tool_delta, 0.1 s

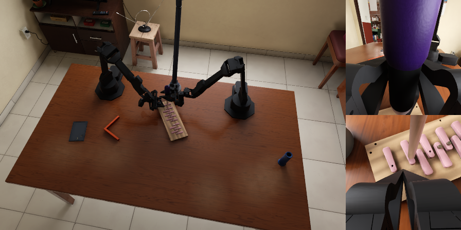R -82 1366 977, 60 80 0, 1 -1 -100, 0. L -78 1219 963, -100 -1 -5, -5 1 100, 29. Camera 1395, -1 83 55, 100 1 0

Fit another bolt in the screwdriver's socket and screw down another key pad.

R500500500 L499499500500500500490
